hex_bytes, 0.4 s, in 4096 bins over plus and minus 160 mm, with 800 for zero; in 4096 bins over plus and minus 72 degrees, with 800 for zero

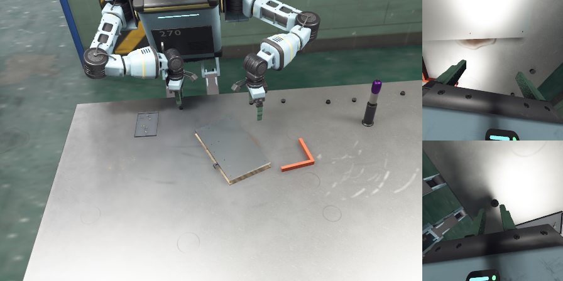R -233 1233 1496, 0 100 0, -16 -1 -99, 32. L 89 1165 1329, -1 100 0, -19 0 98, 110. Base. Camera 1287, -5 71 70, 100 8 0

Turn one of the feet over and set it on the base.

80D83D92C800800800B69800800800800800800000800800800
